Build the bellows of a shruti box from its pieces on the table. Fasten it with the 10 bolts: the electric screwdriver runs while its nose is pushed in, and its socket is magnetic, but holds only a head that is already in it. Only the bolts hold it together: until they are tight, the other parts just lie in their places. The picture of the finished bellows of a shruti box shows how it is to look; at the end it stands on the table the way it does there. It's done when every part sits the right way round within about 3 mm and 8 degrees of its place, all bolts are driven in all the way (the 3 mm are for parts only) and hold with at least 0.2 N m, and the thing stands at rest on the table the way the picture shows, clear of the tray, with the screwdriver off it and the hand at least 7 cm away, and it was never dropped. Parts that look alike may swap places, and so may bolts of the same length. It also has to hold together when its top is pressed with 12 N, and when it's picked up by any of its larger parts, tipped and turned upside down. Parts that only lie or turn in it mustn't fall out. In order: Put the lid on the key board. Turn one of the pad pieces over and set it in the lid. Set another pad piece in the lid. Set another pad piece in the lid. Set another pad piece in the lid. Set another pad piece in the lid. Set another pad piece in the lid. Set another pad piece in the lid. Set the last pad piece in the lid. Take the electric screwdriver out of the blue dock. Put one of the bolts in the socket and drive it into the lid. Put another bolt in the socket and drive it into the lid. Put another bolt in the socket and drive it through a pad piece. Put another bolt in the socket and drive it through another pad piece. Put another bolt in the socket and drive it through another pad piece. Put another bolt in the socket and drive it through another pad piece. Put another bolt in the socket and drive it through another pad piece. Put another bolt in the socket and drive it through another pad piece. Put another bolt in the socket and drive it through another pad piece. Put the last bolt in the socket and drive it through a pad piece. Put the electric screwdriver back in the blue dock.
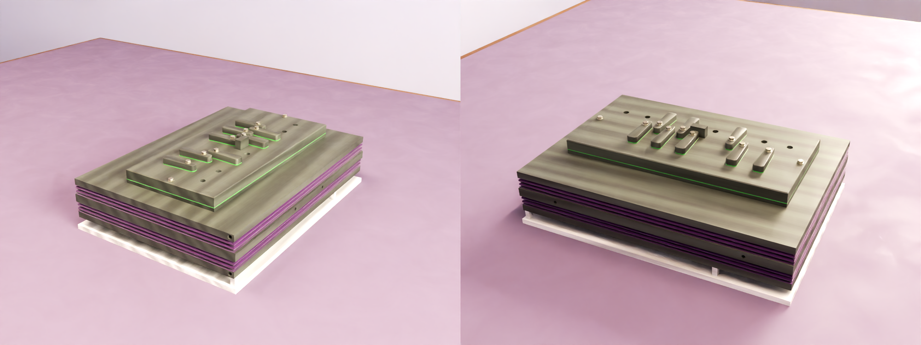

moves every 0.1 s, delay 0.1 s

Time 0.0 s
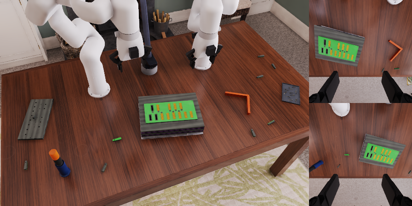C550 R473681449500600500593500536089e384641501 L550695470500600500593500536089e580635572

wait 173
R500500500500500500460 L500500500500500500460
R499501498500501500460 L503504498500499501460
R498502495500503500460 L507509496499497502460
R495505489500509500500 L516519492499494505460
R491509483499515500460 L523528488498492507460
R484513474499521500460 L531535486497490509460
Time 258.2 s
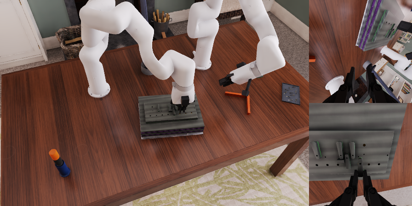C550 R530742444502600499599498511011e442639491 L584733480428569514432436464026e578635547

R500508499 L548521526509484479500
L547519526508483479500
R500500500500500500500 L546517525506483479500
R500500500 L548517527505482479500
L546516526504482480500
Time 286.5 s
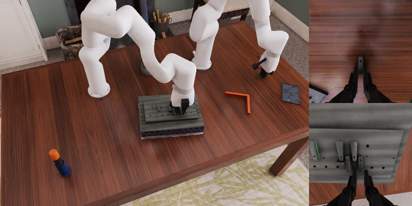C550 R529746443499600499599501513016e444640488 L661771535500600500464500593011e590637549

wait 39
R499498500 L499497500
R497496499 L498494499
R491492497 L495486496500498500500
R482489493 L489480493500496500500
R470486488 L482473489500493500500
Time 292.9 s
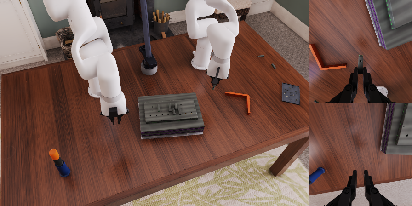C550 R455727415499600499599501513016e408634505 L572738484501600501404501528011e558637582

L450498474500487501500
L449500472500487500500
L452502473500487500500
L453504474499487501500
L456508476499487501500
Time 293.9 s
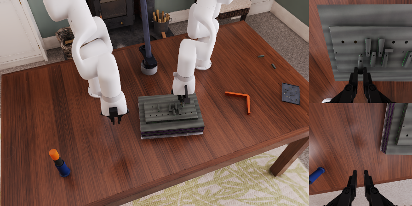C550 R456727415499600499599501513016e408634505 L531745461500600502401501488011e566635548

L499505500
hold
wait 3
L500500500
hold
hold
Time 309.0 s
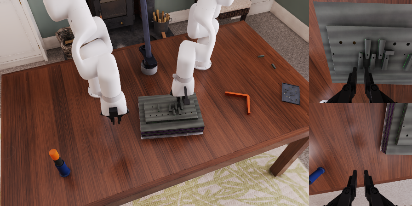C550 R456727415499600499599501513016e408634505 L530746461500600501401500486016e566635547

L509492505500493500500
L517490510500487500510
L528492515500481500500
L538494519500475500500
L542497521500472500500
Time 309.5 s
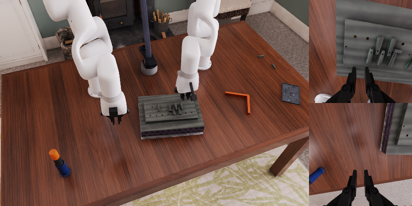C550 R456727415499600499599501513016e408634505 L537742465500600501405501469024e563634556

L543498522500471499500
L544499523500471499500e493503530
L543499523500471500500
L544501525500470500500
L541503523500472500500
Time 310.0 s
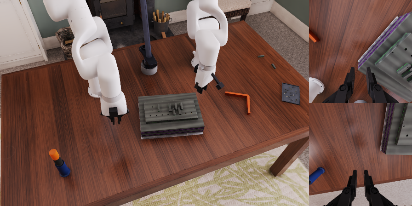C550 R456727415499600499599501513016e408634505 L557741476500600501429501430026e558635573

L544504522500472499500
L546504519500471499500
L545503514500471499500
L545503512501471500500
L548502512500471500500
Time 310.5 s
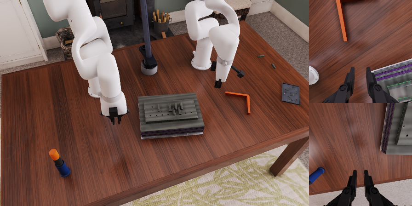C550 R456727415499600499599501513016e408634505 L582743488500600500479500402026e553638580

L549503515500471499500
L547504519500471499500
L544505523500471499500
L542506525500471499500
L540507527500470499500
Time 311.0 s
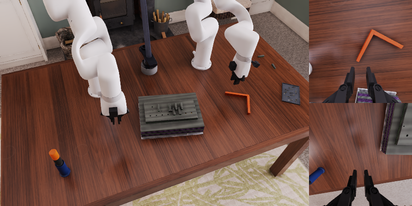C550 R456727415499600499599501513016e408634505 L606745497500600500531500405026e551637575

L539508530500470499500
L537508532500471500500
L537508532500471500500
L536507529501471499500
L539507527501470499500
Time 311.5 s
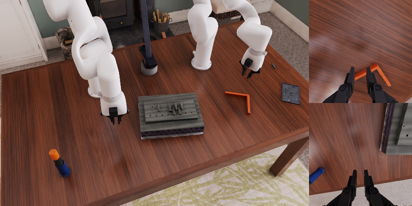C550 R456727415499600499599501513016e408634505 L624748511499600500572500430026e553636568

L540508524500471499500
L542509523500471499500
L544510523500471499500
L545511523500471499500
L539512521500474500500
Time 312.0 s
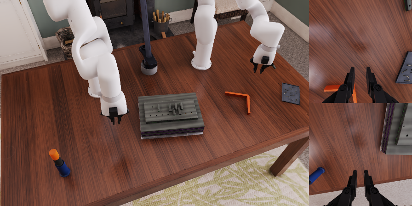C550 R456727415499600499599501513016e408634505 L647753526500600500598500482026e567633561

L534511517500477500500
L525509512501482499500
L514505507501490499500
L506502503500495499500
hold
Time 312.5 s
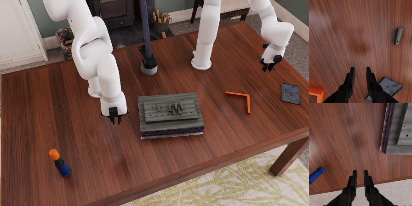C550 R456727415499600499599501513016e408634505 L662758534500600501598500518026e582634558

hold
hold
hold
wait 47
L500499500500501500500
L500499501500502500500
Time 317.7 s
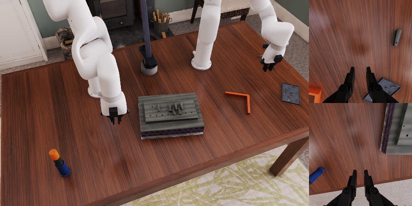C550 R456727415499600499599501513016e408634505 L663758534500600500598500520026e582634558

L501497502500506500500
L502496504500512500500
L505495505500519500500
L505496507500524501500
L506496508501527501500
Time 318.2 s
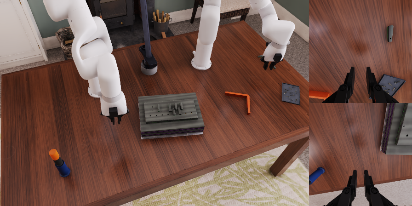C550 R456727415499600499599501513016e408634505 L664756536500600500600500498026e581634559

L506497509501527500500
L506498509500527500500
L507500511500528500500
L508500510500528500500
L508500510500528500500
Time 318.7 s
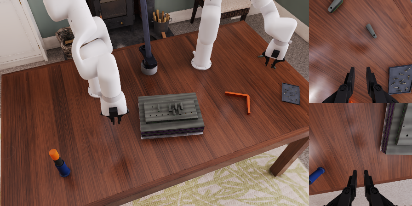C550 R456727415499600499599501513016e408634505 L667755540500600501589500455026e582634559

L508500509500528500500
L507501510500528500500
L507502509500529500500
L506502509500528500500
L506503508500528500500
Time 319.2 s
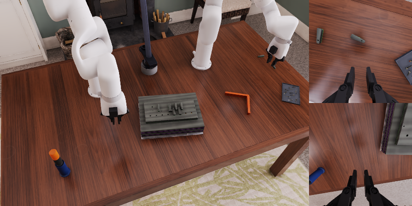C550 R456727415499600499599501513016e408634505 L671756546500600500551500414026e585635559

L506502509500528500500
L506502509500528500500
L506502510500528499500
L506504510500528499500
L507504509501528500500
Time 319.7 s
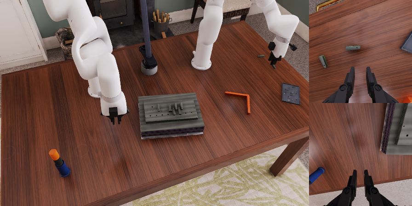C550 R456727415499600499599501513016e408634505 L674757551501600500503500400026e588636560

L508505508501528500500
L508506508500528500500
L507507508500528500500
L507506507500528500500
L507505507500528500500e509503505
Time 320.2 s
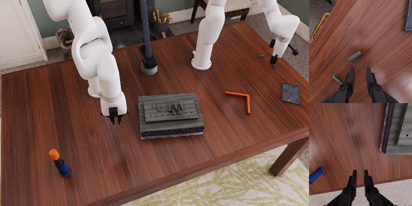C550 R456727415499600499599501513016e408634505 L677760555501600500453500412026e592637560

L507505509500527500500
L505506508500528500500
L505508508500529500500
L505509508500528500500
L505508507500527500500
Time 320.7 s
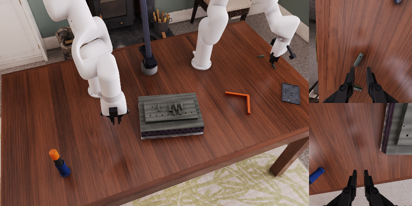C550 R456727415499600499599501513016e408634505 L680763559500600500419500442026e597639562

L505508505500526500500
L504507505500521500500
L503505504500516500500
L501502502500509500500
L500501501500504500500
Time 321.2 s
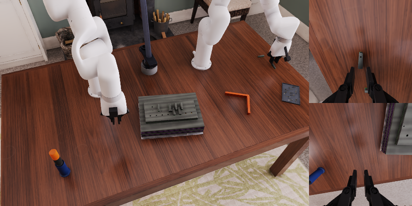C550 R456727415499600499599501513016e408634505 L682767562500600500402500481026e601640564

hold
hold
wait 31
L501501499
L501502498500501501500
L501504498
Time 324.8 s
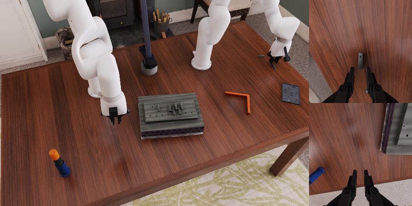C550 R456727415499600499599501513016e408634505 L683767562500600500402500482026e601640564

L500506499
L499507500
L499506501
L500505501
L500506500
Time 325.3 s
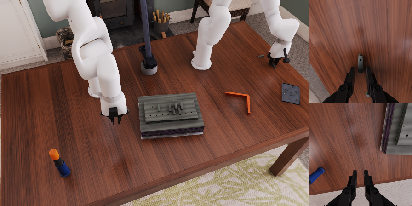C550 R456727415499600499599501513016e408634505 L683770562499600500401499483026e604642564

L500505500
L500504500
L500504500
L500500500
hold
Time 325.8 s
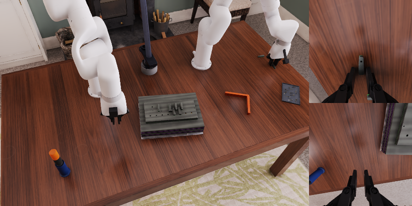C550 R456727415499600499599501513016e408634505 L683771562500600500401500483026e605642564

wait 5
L500500500500500500474
hold
hold
hold
hold
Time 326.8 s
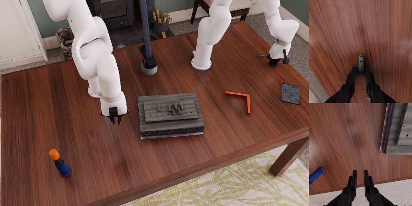C550 R456727415499600499599501513016e408634505 L683771562499600500401499483016e605642564

hold
hold
hold
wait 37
L500498500
L499496499
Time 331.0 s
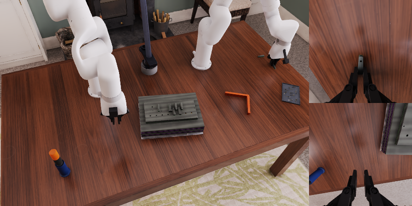C550 R456727415499600499599501513016e408634505 L683771562499600500401499483011e605642564

L496491497500502500500
L491485495500504500500
L484479490500508499500
L475478483500514500500
L465481476500519501500
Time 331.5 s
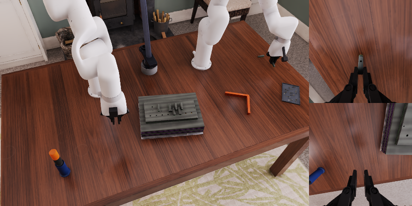C550 R456727415499600499599501513016e408634505 L679765559500600500401500489011e598639563

L461481472500522500500
L458483472500522500500
L455485472500523501500
L453483471500523501500
L453482470500523501500
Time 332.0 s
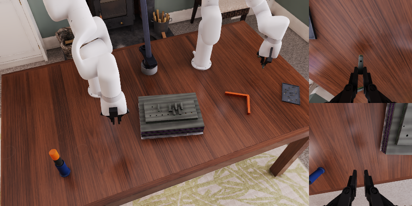C550 R456727415499600499599501513016e408634505 L657755544500600500405500531011e575634559

L456483467500523500500
L459487464499523501500e458507506
L462488461499523501500
L465489460500523501500
L466488458500524501500
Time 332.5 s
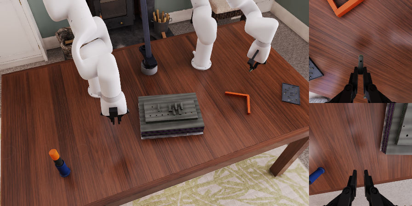C550 R456727415499600499599501513016e408634505 L637748528500600500422500563011e550636561

L467489457499523501500
L465489457499523500500
L459492459499523501500e492504512
L456493462500523501500
L455493466500523501500
